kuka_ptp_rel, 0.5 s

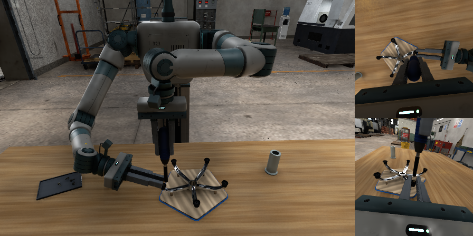R joints 32 27 -35 84 -73 56 -72, 652 -34 78, 17 96 -23, 99 -17 0, 15. L joints 90 11 -85 79 -91 95 -112, 657 -12 209, 0 0 -100, 0 -100 0, 31. Torso joints 683. Camera 1173 22 586, -89 1 -46, 2 100 -1

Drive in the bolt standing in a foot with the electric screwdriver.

L: PTP_REL {A1 -0.50, A2 -1.05, A3 -0.32, A4 -1.12, A5 -0.48, A6 -0.53, A7 -0.11}
L: GRIP(15.0)
